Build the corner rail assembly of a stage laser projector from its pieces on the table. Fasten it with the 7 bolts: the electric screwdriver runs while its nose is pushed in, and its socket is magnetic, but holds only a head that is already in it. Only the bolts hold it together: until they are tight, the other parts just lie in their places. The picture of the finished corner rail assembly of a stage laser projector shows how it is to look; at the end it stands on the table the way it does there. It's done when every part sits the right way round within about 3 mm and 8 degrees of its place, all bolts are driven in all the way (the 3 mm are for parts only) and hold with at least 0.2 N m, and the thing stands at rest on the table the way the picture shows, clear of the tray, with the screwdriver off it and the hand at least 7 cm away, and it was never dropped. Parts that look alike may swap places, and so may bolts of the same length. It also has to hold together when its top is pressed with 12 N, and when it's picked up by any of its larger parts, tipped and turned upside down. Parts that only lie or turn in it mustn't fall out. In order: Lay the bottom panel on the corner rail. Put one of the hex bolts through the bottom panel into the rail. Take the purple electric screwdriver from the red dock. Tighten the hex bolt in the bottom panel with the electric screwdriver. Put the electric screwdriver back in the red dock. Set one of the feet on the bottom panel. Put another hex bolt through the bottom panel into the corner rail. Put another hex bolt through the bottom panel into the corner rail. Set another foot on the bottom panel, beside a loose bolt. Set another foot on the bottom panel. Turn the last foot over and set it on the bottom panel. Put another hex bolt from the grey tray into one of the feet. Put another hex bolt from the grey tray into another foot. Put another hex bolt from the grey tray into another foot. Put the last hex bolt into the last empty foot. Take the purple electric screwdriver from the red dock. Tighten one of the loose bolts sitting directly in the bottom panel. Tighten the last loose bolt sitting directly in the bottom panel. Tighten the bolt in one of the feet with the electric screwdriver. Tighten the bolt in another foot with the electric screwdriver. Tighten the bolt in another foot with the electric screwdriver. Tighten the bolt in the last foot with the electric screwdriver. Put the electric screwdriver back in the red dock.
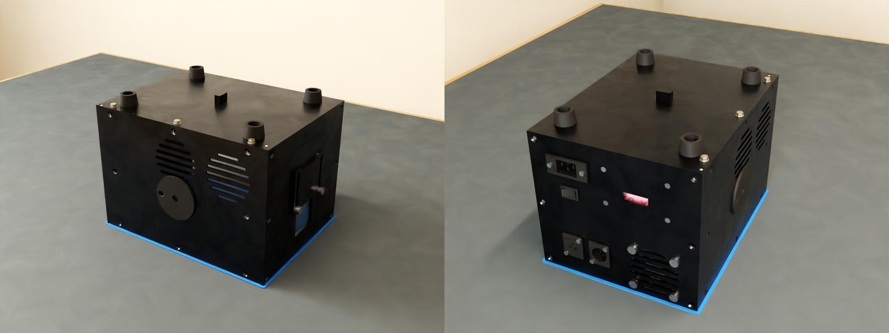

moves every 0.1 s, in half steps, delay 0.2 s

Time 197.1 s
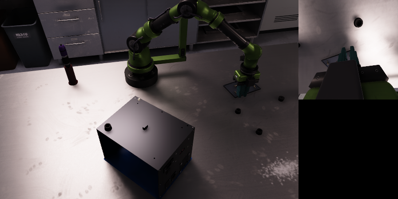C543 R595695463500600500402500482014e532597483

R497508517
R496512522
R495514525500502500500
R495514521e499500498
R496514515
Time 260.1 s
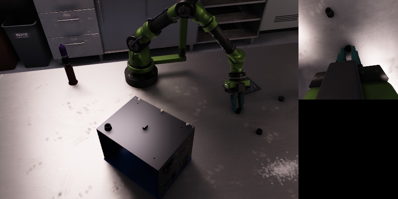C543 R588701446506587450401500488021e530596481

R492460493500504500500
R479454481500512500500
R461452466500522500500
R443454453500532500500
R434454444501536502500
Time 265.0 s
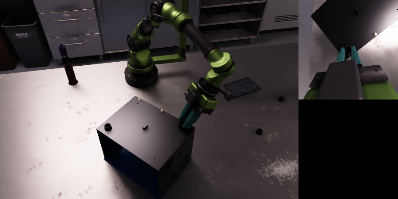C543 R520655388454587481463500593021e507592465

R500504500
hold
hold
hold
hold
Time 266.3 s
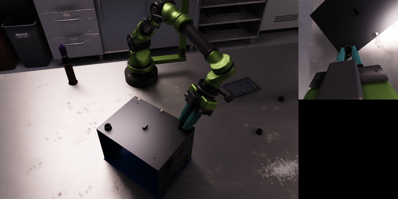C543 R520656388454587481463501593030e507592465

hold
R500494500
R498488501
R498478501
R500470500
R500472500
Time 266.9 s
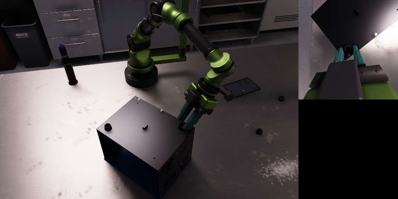C543 R520654388454587481463500593032e507592465

R500480500
R500488500
hold
hold
hold
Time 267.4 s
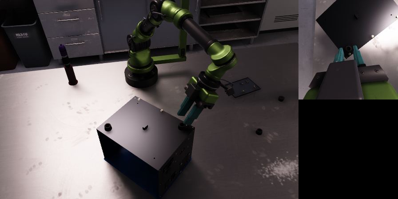C543 R520648388454587481463501593032e507591466

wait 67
R500500500500500500512
R508504503500496500500
R521508507500490500500
R544518516500480500500
R561526523500470500500
R575534530500462500500
R588538532500456500500e510494515
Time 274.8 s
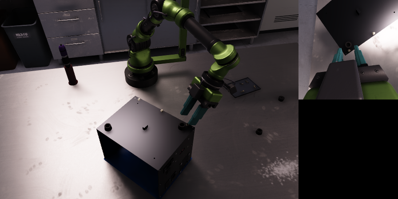C543 R525651390456587477455500589044e508591467

R593542534500454500500
R595544533500454500500
R593544534500456500500
R591544535500458500500
R595544533500458500500
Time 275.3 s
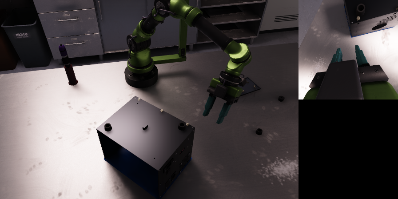C543 R548661398468586461423500564044e512590471

R596546530500458500500
R593546530501460497500
R591550530501460497500
R594552531500460500500
R594550531500460500500e536540491
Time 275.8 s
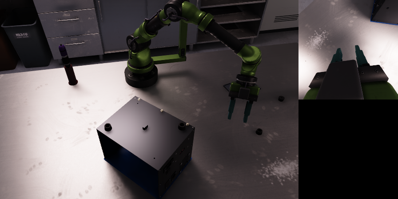C543 R574674407485587452405500530044e521595472

R589550531500460500500
R582550530499464498500
R555544521499476498500
R526536512500488500500
R508522503
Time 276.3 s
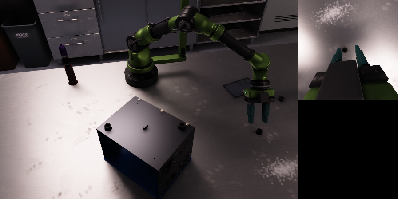C543 R599688416503587450400500493044e531605471

hold
hold
hold
hold
hold
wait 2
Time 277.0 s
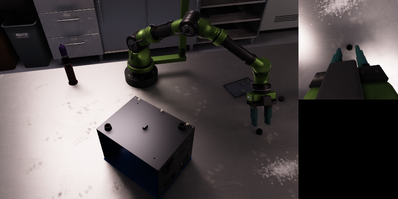C543 R602693417506587450401500488044e533609470

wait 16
R500504500
R499510498
R499520498
R499524498
R499524498
R498520496
R499514498
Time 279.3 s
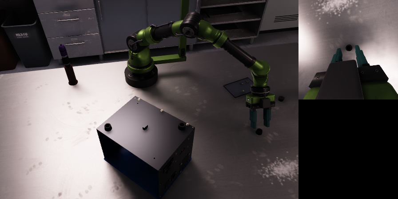C543 R602697417506587450401500488044e534610470

R499510498
R500508500
hold
hold
R500500500500500500460
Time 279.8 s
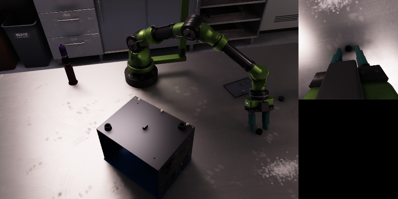C543 R602700416506587450401500488044e535612469

R500500500500500500460
R500500500500500500460
hold
R500500500500500500470
hold
hold
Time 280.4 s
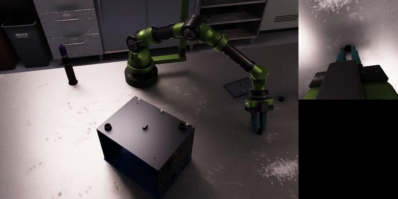C543 R602701416506587450401500488021e535612469

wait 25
R500496500
R500490500
R499478498
R497464499
R487452496
R471444487500502500500
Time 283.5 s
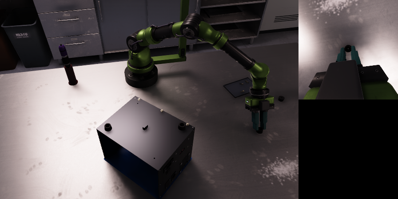C543 R601697416506587450401500488020e535611469

R452438479500504500500
R436434474500504500500
R425432470500506500500e436446498
R422434470500506500500
R422436470501506502500
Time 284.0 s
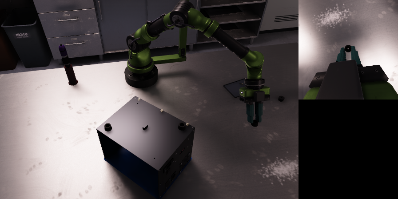C543 R589681411505586450400500490020e525599470

R424434469501506502500
R426434468
R425436470500504500500
R424438469500506500500
R424438469500506500500
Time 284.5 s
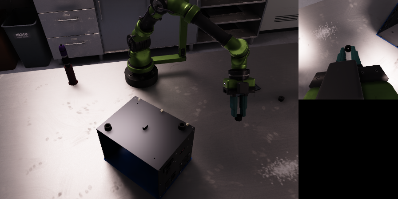C543 R568662403503586450400500495020e508587473

R422442465500506500500
R420450462501506502500
R419460458501506502500
R417468454500506500500
R415478451498506501500
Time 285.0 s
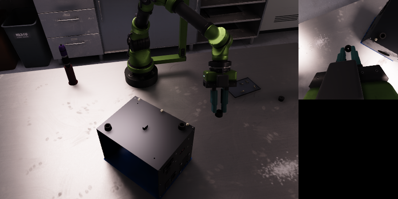C543 R547647393500587450400500500020e496580478

R418488447498508501500
R418496443500508500500
R416502439500506500500
R413502438498506501500
R412504441498508501500e470518466
